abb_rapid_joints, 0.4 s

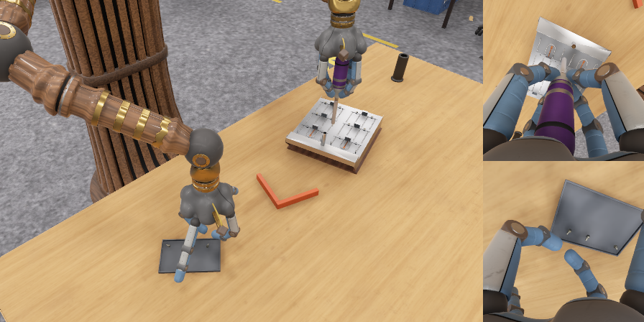R joints 40 82 -114 80 85 -65 -159, 744 -274 795, 0 0 -100, -93 -38 0, 13, tips 0 -16 163, 146 0 158, 0 16 162, -145 0 158. L joints 42 62 -70 100 59 -106 130, 734 206 1001, 12 -3 -99, -11 -99 2, 19, tips 0 20 177, 21 1 177, 1 -19 177, -17 0 178. Torso joints 366. Base. Camera 1260 -659 1630, -53 51 -68, 69 72 0
T_ROB_R: MoveAbsJ [40.5,81.6,-114.3,80.5,84.9,-64.5,-158.8], vmax, fine, tool0;
T_ROB_R: g_MoveTo 12.7;
T_ROB_R: Set_thumb [0.0,-16.2,162.5];
T_ROB_R: Set_index [145.8,-0.4,157.9];
T_ROB_R: Set_middle [-0.4,16.1,162.4];
T_ROB_R: Set_ring [-145.5,-0.2,157.8];
T_ROB_L: MoveAbsJ [41.8,61.7,-69.9,100.2,59.2,-105.9,130.3], vmax, fine, tool0;
T_ROB_L: g_MoveTo 18.9;
T_ROB_L: Set_thumb [0.0,19.8,176.8];
T_ROB_L: Set_index [21.5,0.9,177.4];
T_ROB_L: Set_middle [0.5,-18.7,176.9];
T_ROB_L: Set_ring [-16.9,0.2,177.7];
Set_torso [366.1];
Set_base [0.0,0.0,0.0];

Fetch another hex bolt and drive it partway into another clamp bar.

T_ROB_R: Set_thumb [0.0,-15.7,162.5];
T_ROB_R: Set_index [145.3,-0.4,158.3];
T_ROB_R: Set_middle [-0.4,16.2,162.4];
T_ROB_R: Set_ring [-145.8,-0.2,157.3];
T_ROB_L: MoveAbsJ [43.5,66.5,-77.9,93.0,63.3,-100.6,125.0], vmax, fine, tool0;
T_ROB_L: g_MoveTo 3.9;
T_ROB_L: Set_thumb [3.0,5.7,168.0];
T_ROB_L: Set_index [-12.5,-0.6,152.4];
T_ROB_L: Set_middle [4.5,6.2,160.0];
T_ROB_L: Set_ring [2.1,-1.0,165.7];
Set_torso [367.1];
